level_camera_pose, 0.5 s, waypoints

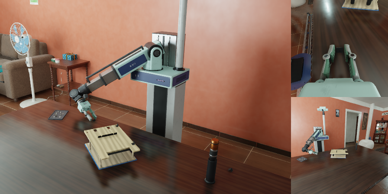R -335 773 1680, 62 45 -65, -73 0 -69, 27. Base. Camera 792, 1 35 94, 100 -3 0
R416693670562545435427500431027 B500500500

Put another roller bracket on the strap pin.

R416694670
